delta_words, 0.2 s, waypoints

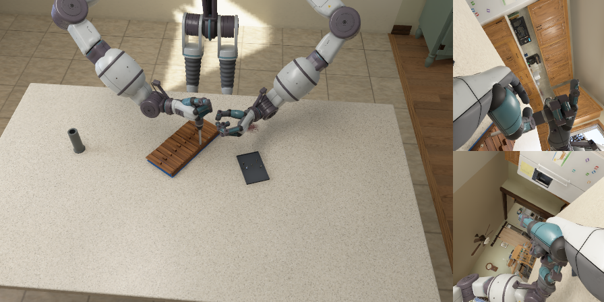R -30 1113 1158, 92 -13 38, 38 -1 -92, 0, tips 86 116 98, 31 47 84, 7 44 74. L -34 1194 1121, -98 -18 -7, -5 -7 100, 1, tips 24 -43 133, 27 -74 136, 9 -55 93. Base. Camera 1376, 1 77 63, 100 -1 0

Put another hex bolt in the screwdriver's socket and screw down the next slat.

R left 1 down 1 away 2 tipaway 0t497502500i501502497m500502496 L right 0t500500500i500500500m499500500 B500500500
